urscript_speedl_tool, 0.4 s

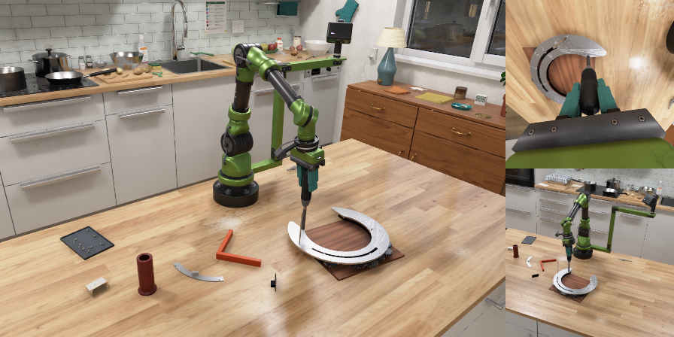R 180 554 1097, 12 99 10, -61 0 79, 30. Camera 747, 1 42 91, 100 -3 0

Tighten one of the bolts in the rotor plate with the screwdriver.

speedl(in_tool([-0.002, 0.000, -0.015, 0.00, 0.00, 0.00]), a=5)
rq_move(254)
